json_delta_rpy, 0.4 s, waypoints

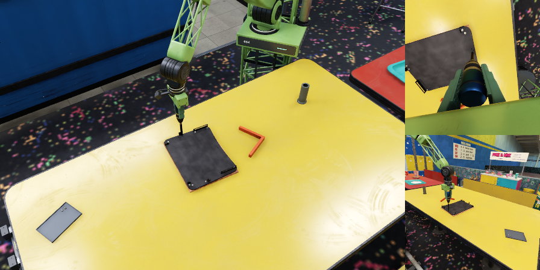R 903 -143 913, 0 0 -100, -66 -75 0, 36. Base. Camera 1867 404 1971, -62 -28 -73, -39 92 -3

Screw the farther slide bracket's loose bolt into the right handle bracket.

{"arm": {"position": {"x": -1.9, "y": -0.1, "z": 1.0}, "grip": 0.25}}
